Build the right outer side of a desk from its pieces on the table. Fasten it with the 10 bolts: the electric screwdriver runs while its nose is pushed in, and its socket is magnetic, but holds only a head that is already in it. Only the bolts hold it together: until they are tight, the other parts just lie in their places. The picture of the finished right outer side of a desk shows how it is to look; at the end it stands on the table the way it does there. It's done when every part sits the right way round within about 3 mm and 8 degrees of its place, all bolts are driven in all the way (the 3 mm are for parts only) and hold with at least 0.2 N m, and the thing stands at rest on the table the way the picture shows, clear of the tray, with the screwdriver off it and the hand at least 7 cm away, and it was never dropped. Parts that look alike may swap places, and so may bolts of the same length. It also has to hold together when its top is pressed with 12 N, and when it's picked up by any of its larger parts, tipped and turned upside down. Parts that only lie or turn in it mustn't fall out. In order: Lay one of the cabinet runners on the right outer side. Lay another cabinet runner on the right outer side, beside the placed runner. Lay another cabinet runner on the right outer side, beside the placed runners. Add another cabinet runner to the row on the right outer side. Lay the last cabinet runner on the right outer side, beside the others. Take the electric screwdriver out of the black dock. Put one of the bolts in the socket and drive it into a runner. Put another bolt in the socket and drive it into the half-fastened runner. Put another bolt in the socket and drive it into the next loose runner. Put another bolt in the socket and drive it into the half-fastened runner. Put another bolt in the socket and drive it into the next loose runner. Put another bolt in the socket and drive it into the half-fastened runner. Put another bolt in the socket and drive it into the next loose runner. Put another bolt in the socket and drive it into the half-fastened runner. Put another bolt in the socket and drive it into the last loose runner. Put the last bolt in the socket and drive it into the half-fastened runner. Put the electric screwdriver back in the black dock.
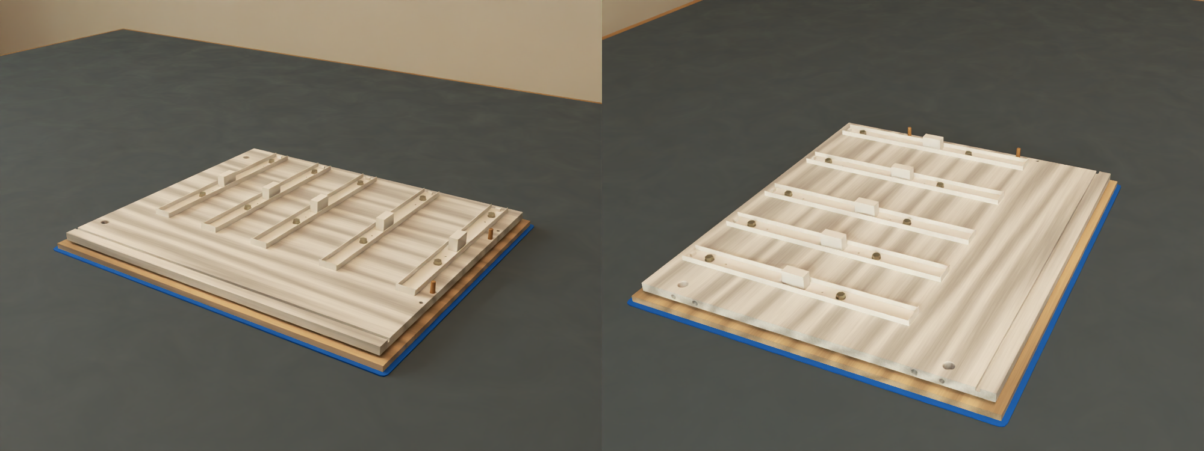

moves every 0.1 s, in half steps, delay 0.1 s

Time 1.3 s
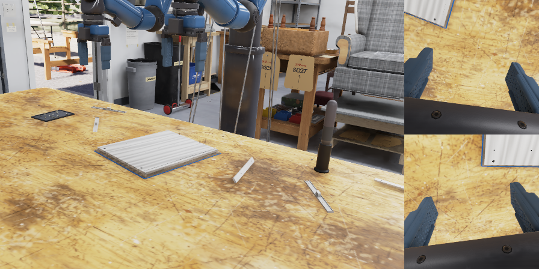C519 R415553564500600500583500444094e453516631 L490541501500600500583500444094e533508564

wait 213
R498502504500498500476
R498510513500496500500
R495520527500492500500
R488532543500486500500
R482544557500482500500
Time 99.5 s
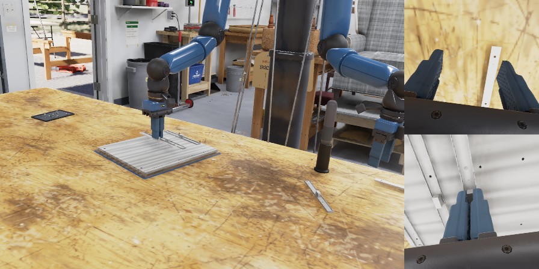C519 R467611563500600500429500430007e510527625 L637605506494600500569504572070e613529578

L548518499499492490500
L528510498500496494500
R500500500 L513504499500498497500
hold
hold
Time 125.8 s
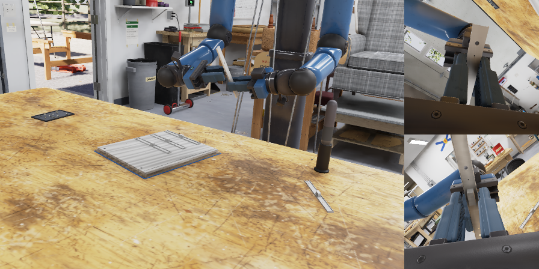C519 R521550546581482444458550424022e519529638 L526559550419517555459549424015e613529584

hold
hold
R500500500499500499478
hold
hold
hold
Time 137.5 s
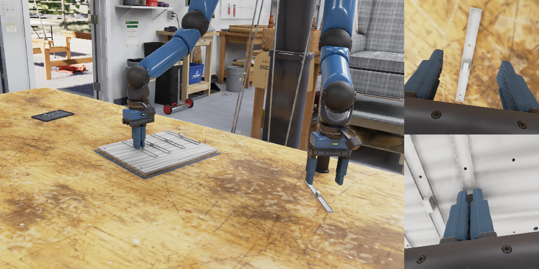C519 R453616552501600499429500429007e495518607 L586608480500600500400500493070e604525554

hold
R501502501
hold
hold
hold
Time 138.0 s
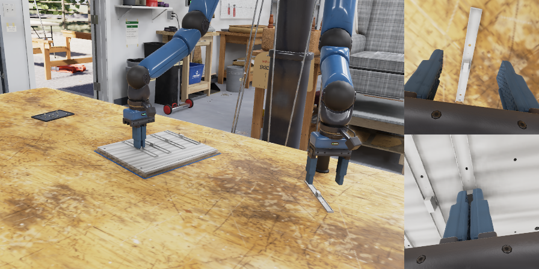C519 R453616552501600499429500429007e495518607 L586608480499600500400499493070e604525554

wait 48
R500502500
hold
hold
hold
R499502499
hold
hold
hold
hold
hold
hold
hold
hold
hold
hold
hold
hold
hold
hold
hold
hold
hold
hold
hold
hold
hold
hold
hold
hold
hold
hold
hold
hold
hold
hold
hold
hold
hold
hold
hold
hold
hold
hold
hold
hold
hold
hold
hold
R500502500
hold
hold
hold
hold
hold
hold
hold
hold
hold
hold
hold
hold
hold
hold
hold
hold
hold
hold
hold
hold
hold
hold
hold
hold
hold
hold
hold
hold
hold
hold
hold
hold
hold
hold
hold
hold
hold
hold
hold
R500502500500502500515
R500502500500502500510
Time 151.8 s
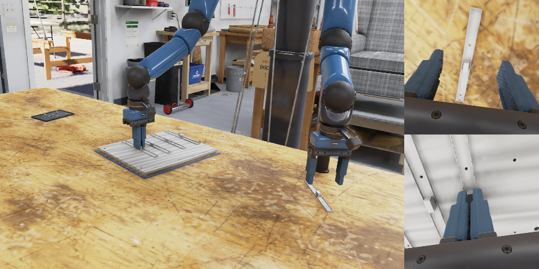C519 R453616552501600499429500429007e495518607 L586608480499600500400500493070e604525554

hold
hold
R500498500 L500502503500500500460
R500494500 L500506508500500500460
R500490500 L501512516500500500460
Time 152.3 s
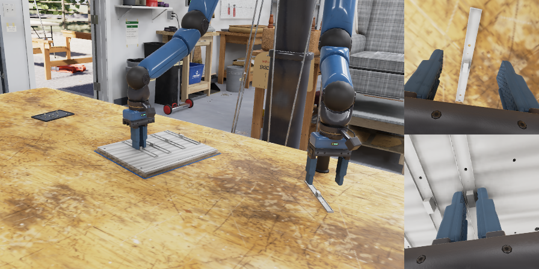C519 R453617552501600499429500430017e495518607 L586609480500600500400500493069e604525554

R500484500 L502520526499498499460
R500478503 L500526530
R500470500 L500532530
R500468500 L502532523
R500470500 L501530516
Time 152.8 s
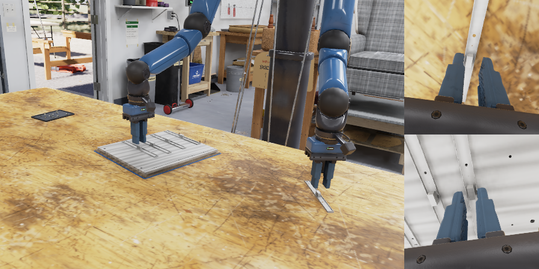C519 R453611552501600499429500430017e498520611 L586616487500600500400500492022e605526559

R500476500 L500524506
R500484500 L500514500
R500490500 L500508500
hold
L500500500
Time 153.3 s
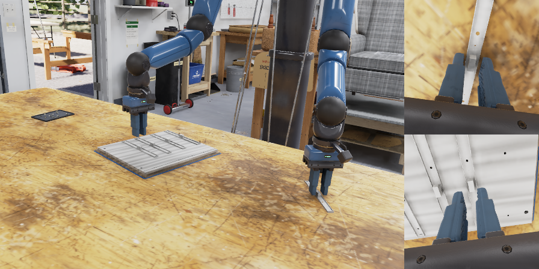C519 R453606552501600499429500430017e499521612 L586621488500600500400500492022e605526558

L500500500500500500478
hold
hold
L500498500
hold
hold
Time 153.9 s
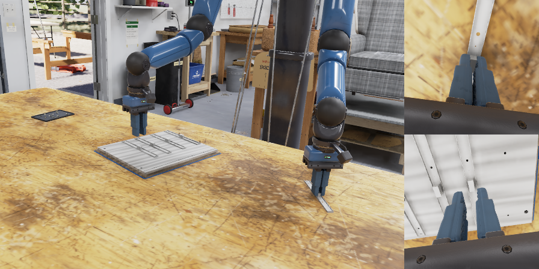C519 R453606552501600499429500430017e499521612 L586621488500600500400500492007e605526557

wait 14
L500498500
L500492500
L500486500
L500476500
L501468501
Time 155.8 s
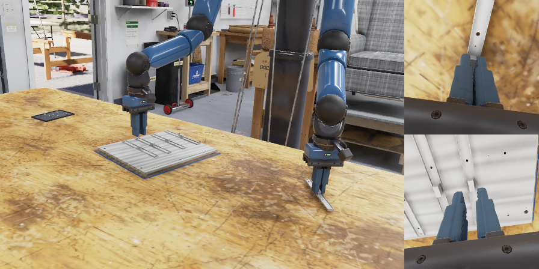C519 R453606552501600499429500430017e499521612 L586617488500600500400500492007e605526559

L501466501
L500470500
L500478500
L501486501
L500492500
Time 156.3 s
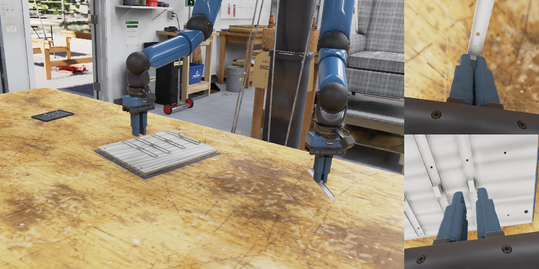C519 R453606552501600499429500430017e499521612 L586610488500600500400500492007e606527562

hold
hold
hold
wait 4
B500497496
B502485484
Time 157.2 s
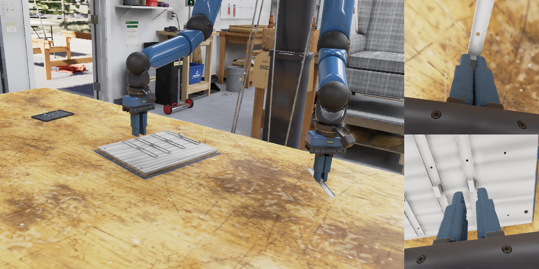C519 R452606553501600499429500430017e498521613 L585610488500600500400500493007e605527562

B503470467
B504458454
R486506508499500499500 B504451446
B504448444
B504454450
